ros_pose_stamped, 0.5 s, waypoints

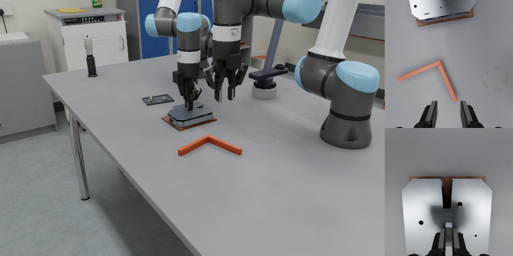R 391 25 65, 1 -1 -100, 1 100 -1, 8. L 408 241 171, 0 0 -100, -98 17 0, 31. Camera 982 944 498, -50 -75 -44, -83 55 -1
right_pose: {position: {x: 0.3910, y: 0.0249, z: 0.0653}, orientation: {x: 0.003, y: 1.000, z: -0.007, w: 0.003}}
right_gripper: {position: 0.0076}
left_pose: {position: {x: 0.4081, y: 0.2413, z: 0.1715}, orientation: {x: -0.642, y: 0.766, z: 0.002, w: 0.000}}
left_gripper: {position: 0.0315}

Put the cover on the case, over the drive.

right_pose: {position: {x: 0.3910, y: 0.0249, z: 0.0593}, orientation: {x: 0.003, y: 1.000, z: -0.007, w: 0.003}}
right_gripper: {position: 0.0000}
left_pose: {position: {x: 0.4084, y: 0.2414, z: 0.1724}, orientation: {x: -0.642, y: 0.766, z: 0.002, w: -0.001}}
left_gripper: {position: 0.0320}
